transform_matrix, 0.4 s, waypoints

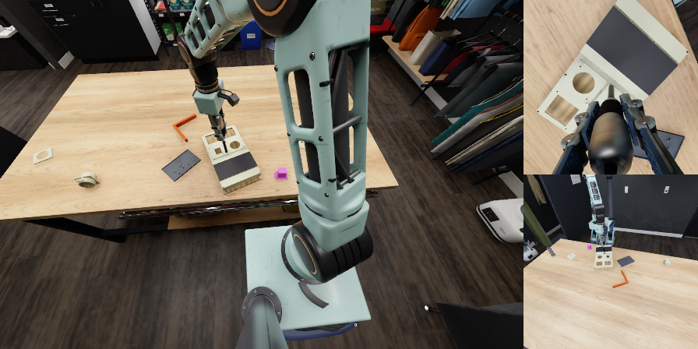R 464 237 940, 0 0 -100, -97 26 0, 31. Base. Camera -13 129 1428, 50 -5 -87, -9 -100 0
matrix: -0.260 -0.966 0.002 0.464 -0.966 0.260 -0.005 0.237 0.004 -0.003 -1.000 0.940; gripper: 0.031
base: 0.000 0.000 0.000

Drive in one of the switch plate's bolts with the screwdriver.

matrix: -0.261 -0.965 -0.006 0.464 -0.965 0.261 0.006 0.238 -0.004 0.007 -1.000 0.937; gripper: 0.019
